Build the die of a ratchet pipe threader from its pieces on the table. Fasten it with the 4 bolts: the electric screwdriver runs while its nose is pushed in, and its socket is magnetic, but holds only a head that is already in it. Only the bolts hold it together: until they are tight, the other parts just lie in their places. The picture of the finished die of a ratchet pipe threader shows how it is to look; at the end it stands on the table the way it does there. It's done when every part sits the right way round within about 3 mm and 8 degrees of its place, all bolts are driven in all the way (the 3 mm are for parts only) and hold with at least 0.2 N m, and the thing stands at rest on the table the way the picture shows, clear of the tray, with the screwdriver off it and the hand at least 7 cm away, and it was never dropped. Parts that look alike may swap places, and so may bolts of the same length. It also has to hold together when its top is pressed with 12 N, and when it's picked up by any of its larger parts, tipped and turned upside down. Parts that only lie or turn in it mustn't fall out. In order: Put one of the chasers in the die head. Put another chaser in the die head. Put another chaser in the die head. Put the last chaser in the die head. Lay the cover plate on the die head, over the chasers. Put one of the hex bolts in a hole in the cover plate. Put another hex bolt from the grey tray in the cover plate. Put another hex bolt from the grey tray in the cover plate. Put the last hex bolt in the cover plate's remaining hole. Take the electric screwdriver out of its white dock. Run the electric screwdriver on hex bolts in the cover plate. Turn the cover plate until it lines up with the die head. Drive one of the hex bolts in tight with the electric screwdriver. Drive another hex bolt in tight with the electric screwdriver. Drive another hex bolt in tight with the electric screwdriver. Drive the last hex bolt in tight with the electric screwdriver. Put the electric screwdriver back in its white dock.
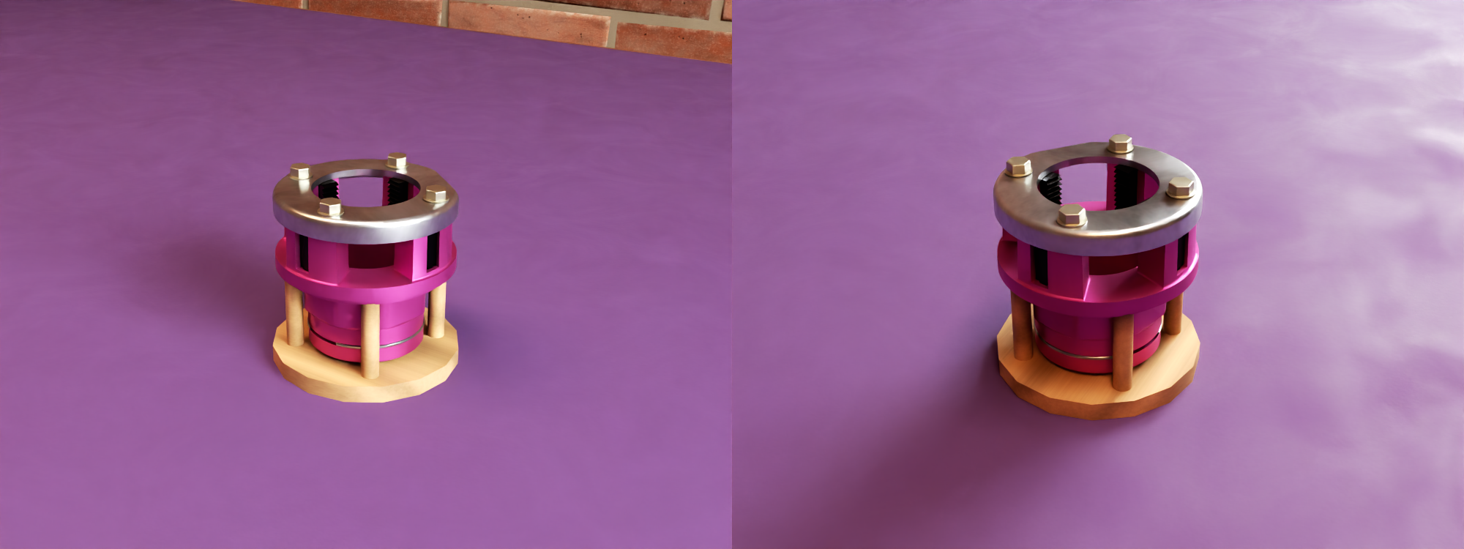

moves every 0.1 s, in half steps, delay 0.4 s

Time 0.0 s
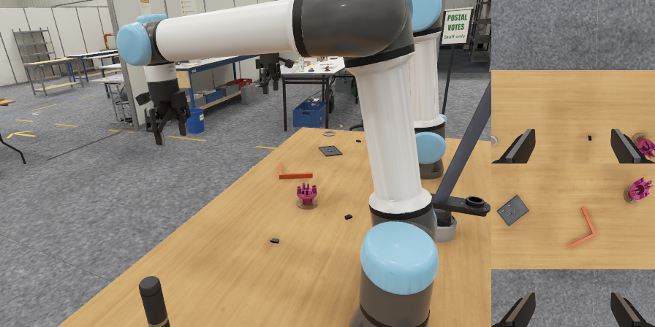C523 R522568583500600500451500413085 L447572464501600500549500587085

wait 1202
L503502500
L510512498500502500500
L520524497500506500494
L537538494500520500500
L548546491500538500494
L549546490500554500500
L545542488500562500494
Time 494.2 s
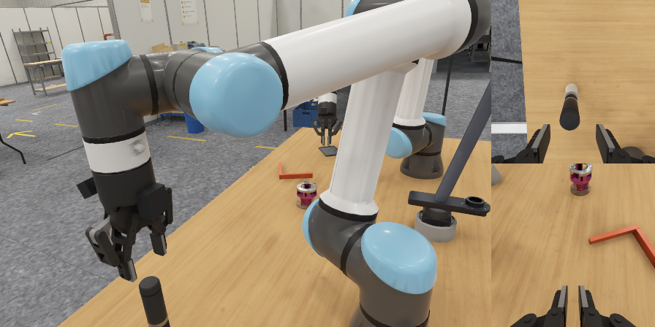C523 R578623584488589456406505535013 L457582352500600501549500587056

R532520596535504490500
R529524585528504491500
R525528569523504494500
R520532554516502496500
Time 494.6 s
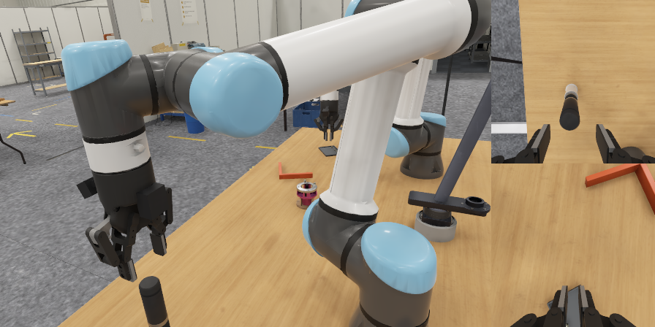C523 R585627605495598483408503539013 L457582352499600501549500587056

R516532538510500498500
R512530523
R506524511504500499500
R501512504
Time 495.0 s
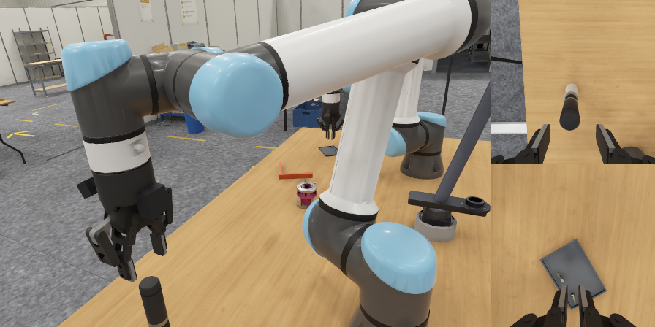C523 R591633621500600498409501542013 L457582352499600501549500587056

hold
hold
hold
hold
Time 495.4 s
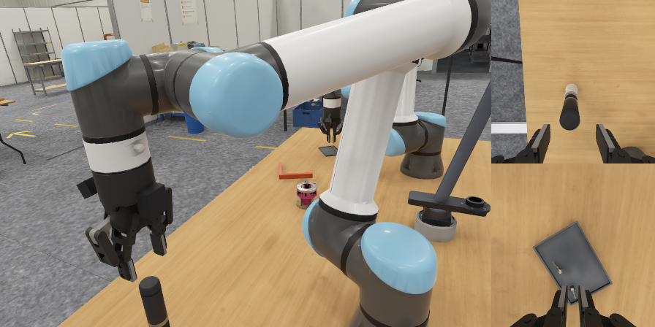C523 R592637624500600500409500541013 L457582352500600501549500587056

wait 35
R500502500
R500510500
R500520500
R500526497
R500528497
R500526500
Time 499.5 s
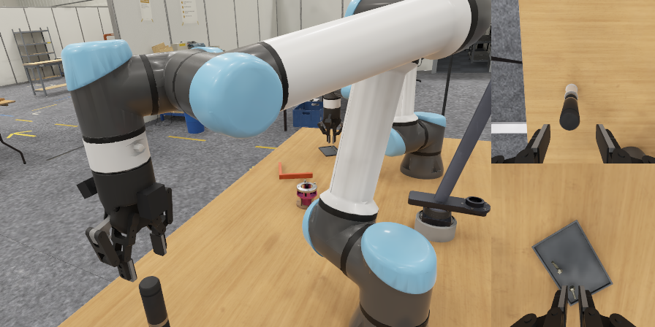C523 R592638624500600501409500542013 L457582352500600501549500587056

R500518500500498500500
R503510503500486500500
R503502506500474500500
R506500506500468500500
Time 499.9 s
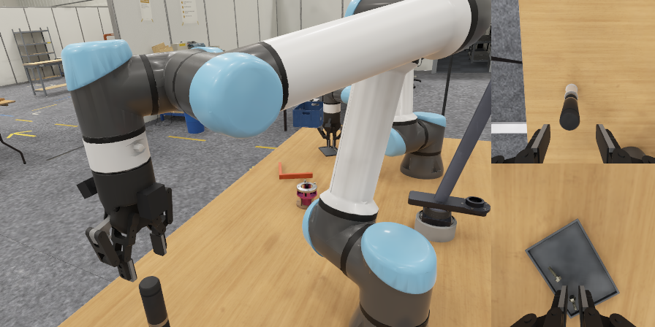C523 R592644624500600501409500542013 L457582352500600501549500587056

R506500506500470500500
R504502504500482500500
hold
R501504501500500500493
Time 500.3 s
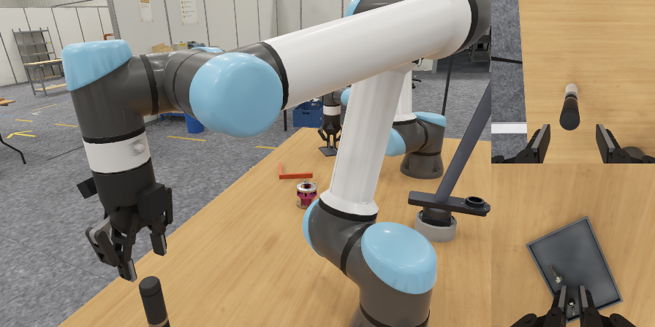C523 R593645625500600500403500526013 L457582352500600501549500587056

hold
R500504500
hold
hold
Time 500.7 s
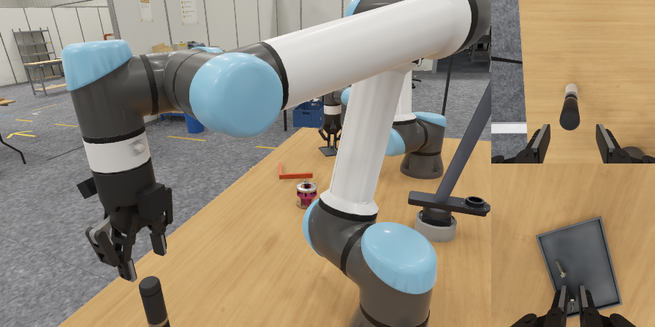C523 R593645625501600500402501518011 L457582352500600501549500587056

R500504497499500501497
R500504497499500501497
R500504500500500500497
R500504500500500500497
R500504500500500500497
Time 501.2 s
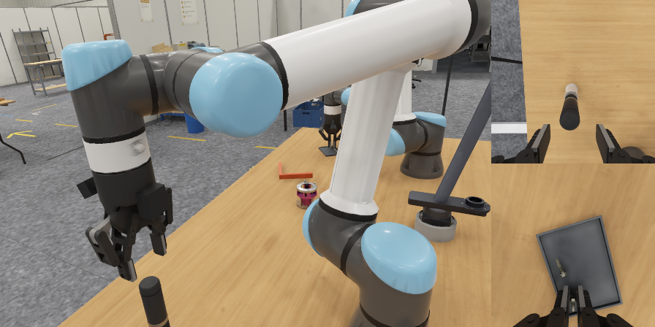C523 R593645625500600501402500518008 L457582352500600501549500587056

R501504499500500500497
R501504499500500500497
R500504500499500499497
R500504500499500499497
R500504500500500500497
hold
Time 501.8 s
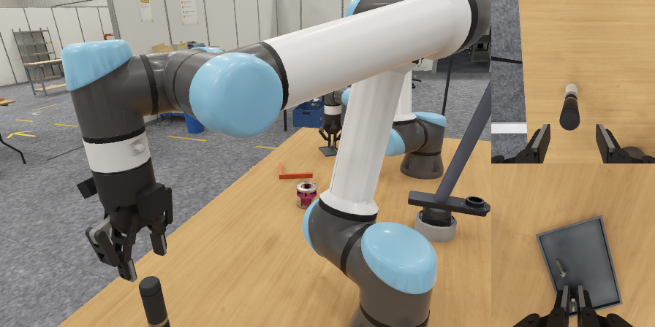C523 R593645625500600501402500518008 L457582352500600501549500587056

R501504499499502501497
R500504497499502501497
hold
hold
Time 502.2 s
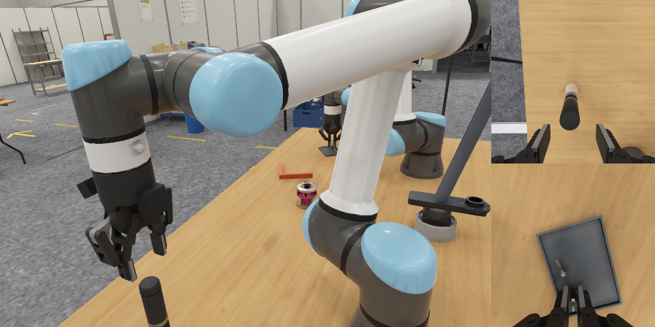C523 R593645625500600501402500517008 L457582352500600501549500587056

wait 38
R500504500499500499497
R500504500499500499497
R500504500500500500500
hold
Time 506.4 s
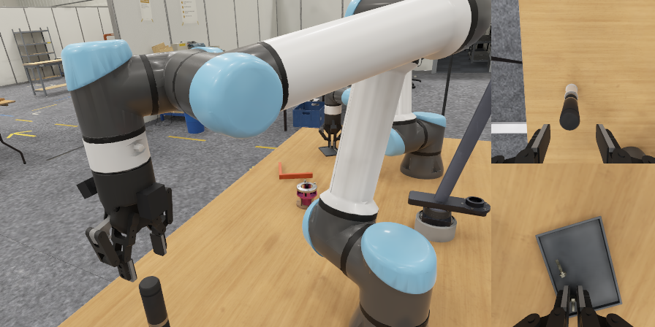C523 R593645625500600501402499518008 L457582352500600501549500587056

hold
R501504499500500500497
hold
hold
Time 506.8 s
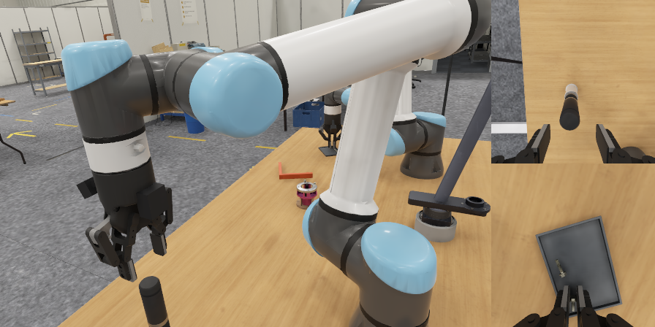C523 R593645625500600501402500518008 L457582352500600501549500587056

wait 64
R500504500499500499497
R500504500499500499497
R500504500500500500497
hold
R501504499500502500497
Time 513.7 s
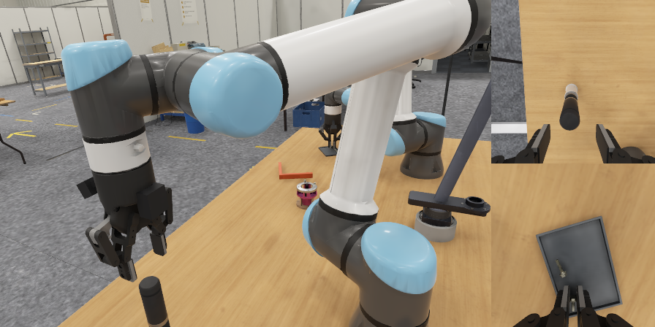C523 R593645625500600501402500518008 L457582352500600501549500587056

R500504500499502501497
hold
R500504500500500500497
hold
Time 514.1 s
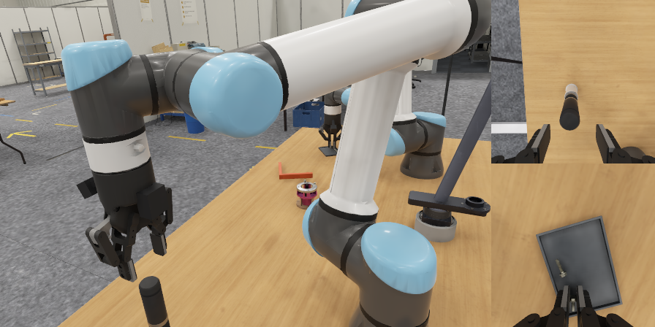C523 R593645625500600501402500518008 L457582352500600501549500587056

hold
hold
hold
hold
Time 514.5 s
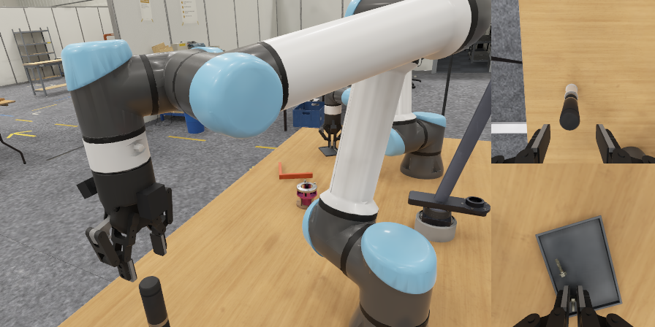C523 R593645625500600501402500518008 L457582352500600501549500587056

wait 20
R500498497
R499484493499500499500
R494468483
R486456466494498497500
R475452448489494497500
R464454428483492494500
R460460416479490493500
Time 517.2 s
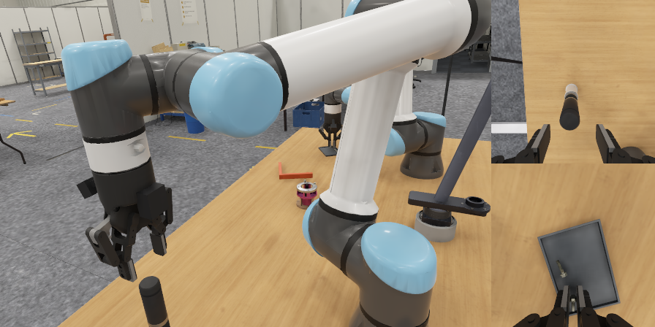C523 R593641623500600501402500518008 L457582352500600500549500587056

R460464413473488493500
R458468411469488492500
R452472409466488492500
R450476406467488493500
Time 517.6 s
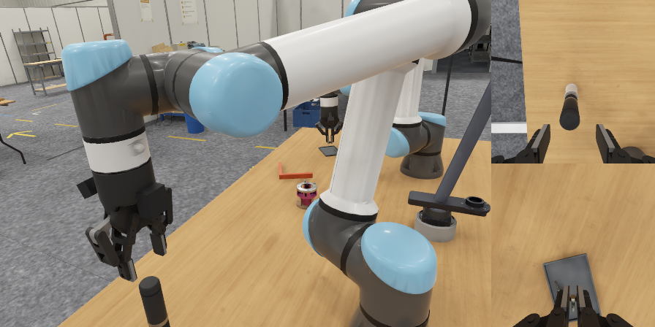C523 R586632608504599490401506512008 L457582352500600500549500587056

R452478409466486495497
R454480407466486495497
R455484406466488495500
R455486403465490496500
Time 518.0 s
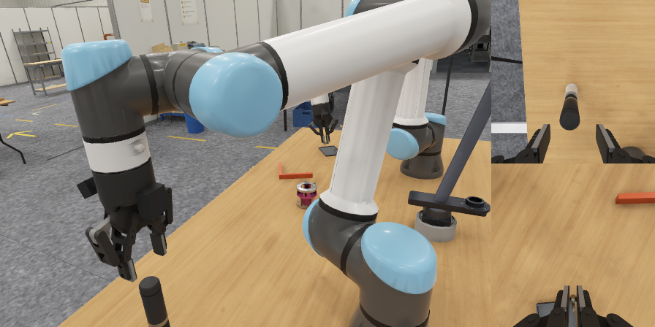C523 R576626589512595470401513501008 L457582352500600500549500587056

R454486404463490498497
R454488407465490499500
R454490404466490497500
R454492404465492499500
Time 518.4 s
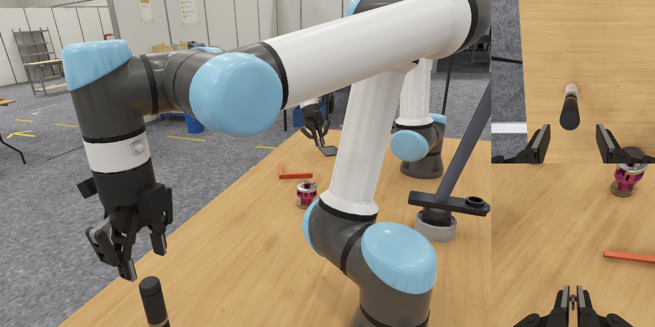C523 R566622568520584450402515487008 L457582352500600500549500587056

R454492404465492499500
R455490406465492499500
R455490406463494500500
R455494406465494502500
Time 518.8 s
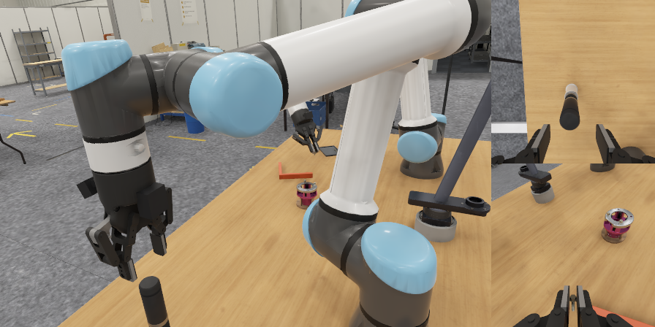C523 R556619547526570433404513476008 L457582352500600500549500587056

R455498406469496500497
R457502410472498500500
R461506417477498500500
R468508430483500500500
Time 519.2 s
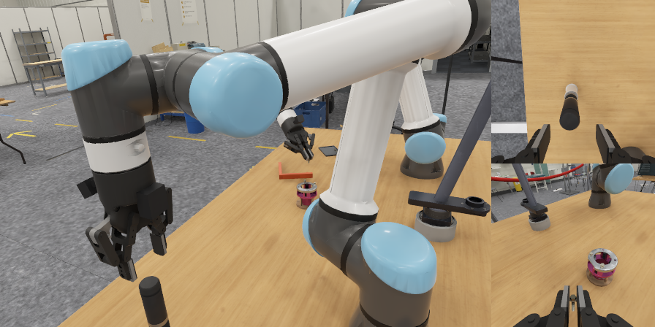C523 R547617526531551420406506467008 L457582352500600500549500587056

R473512442489500500500
R477518458
R484522476
R491518489499502501500
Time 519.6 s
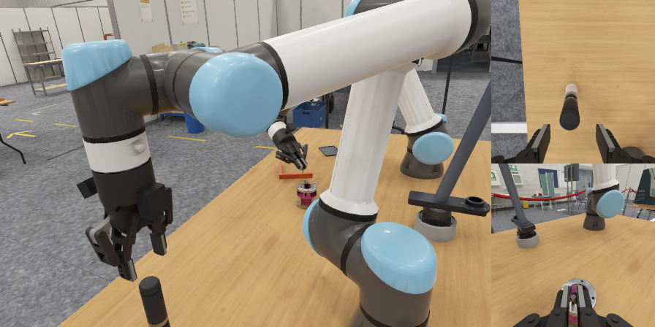C523 R539618508533538414407500464008 L457582352500600500549500587056

R496510496
hold
R500500500
hold
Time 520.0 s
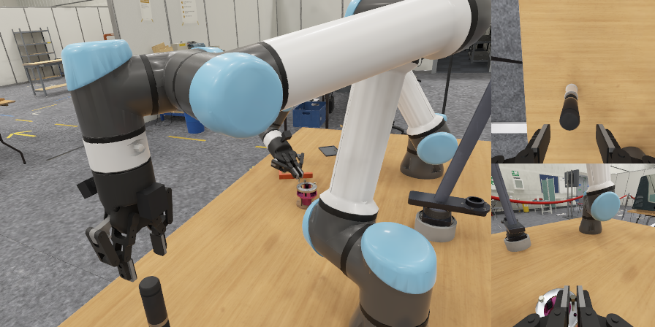C523 R535622502533536413407499464008 L457582352500600500549500587056

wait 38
R500502500
R499504501506500500500
R499508501
R497508500
R499508499
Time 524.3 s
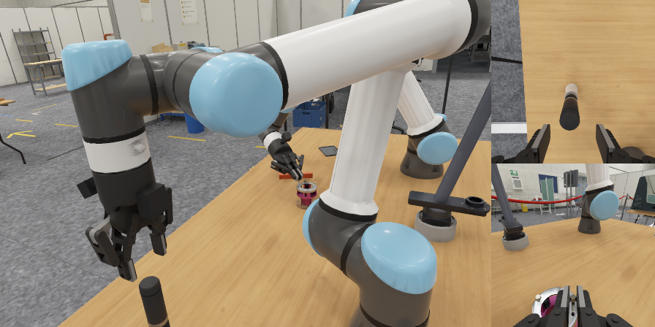C523 R535623502533536413407499464008 L457582352500600501549500587056

R500506500
R500504500
R501504499
hold
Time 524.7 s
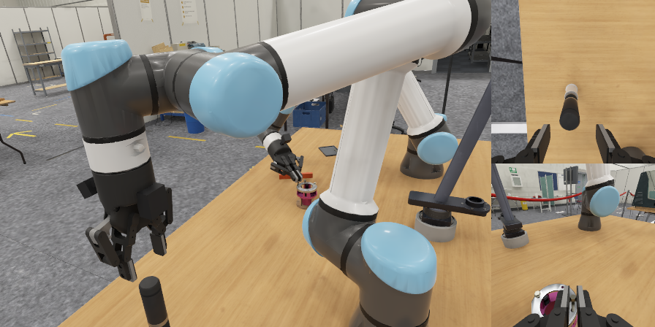C523 R535624502533538413407500464008 L457582352500600501549500587056

R501502499
R500502497
hold
R500502500496500499500
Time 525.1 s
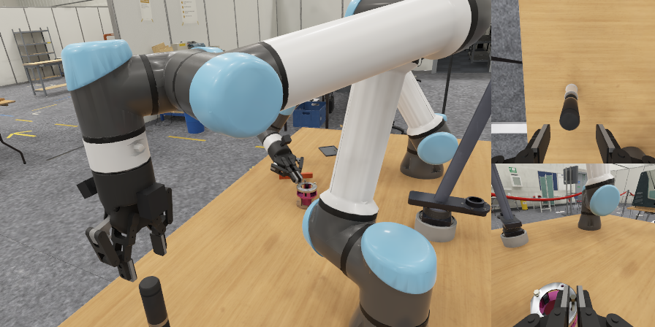C523 R535625502533538413407500464008 L457582352500600501549500587056

R499502501489500497500
R497504503487500496500
R497504503486500494500
R497502503489500494500
